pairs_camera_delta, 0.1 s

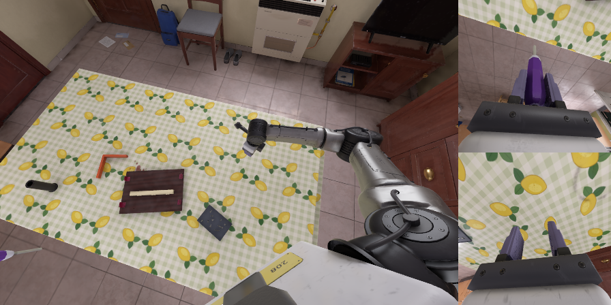R 106 -17 776, 0 36 93, 59 -75 29, 45. L -737 310 465, 0 35 93, 98 17 -6, 29. Base. Camera 876, 0 -36 -93

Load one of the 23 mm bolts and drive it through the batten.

R: position x=-5 y=+11 z=-3 rotation rx=-0.5 ry=+0.1 rz=-1.1 | L: position x=+0 y=+0 z=-1 rotation rx=+0.0 ry=-0.1 rz=+0.0 grip=-29 | base forward=+0 left=+0 turn_left=+0.0
